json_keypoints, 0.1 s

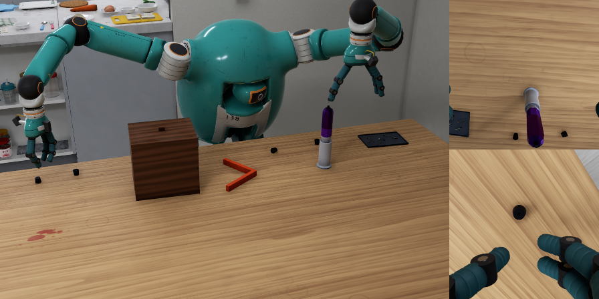R 285 -687 841, -1 0 -100, -82 57 1, 25, tips 0 -22 146, 12 20 147, -12 20 147. L 541 205 1050, 0 0 -100, 0 -100 0, 126, tips 0 75 145, 12 -74 147, -12 -74 147. Base. Camera 1937 -558 1650, -86 23 -45, 26 96 -1
{"right": {"points": [286.1, -686.8, 961.3, 303.5, -699.8, 841.2, 266.9, -674.1, 841.5], "thumb": [0.0, -21.9, 146.0], "index": [11.5, 20.2, 146.7], "middle": [-11.5, 19.6, 146.9]}, "left": {"points": [540.3, 204.6, 1169.5, 541.1, 132.1, 1049.2, 540.7, 278.2, 1049.9], "thumb": [0.0, 75.1, 145.4], "index": [11.5, -74.1, 146.5], "middle": [-11.5, -74.1, 146.5]}, "base": [0.0, 0.0, 0.000]}

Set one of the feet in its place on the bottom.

{"right": {"points": [277.3, -706.7, 936.3, 295.8, -719.9, 816.4, 259.4, -694.4, 816.2], "thumb": [0.0, -21.7, 146.0], "index": [11.5, 20.6, 147.2], "middle": [-11.5, 19.4, 146.9]}, "left": {"points": [540.4, 204.7, 1169.4, 541.1, 132.3, 1049.0, 540.7, 278.4, 1049.8]}}
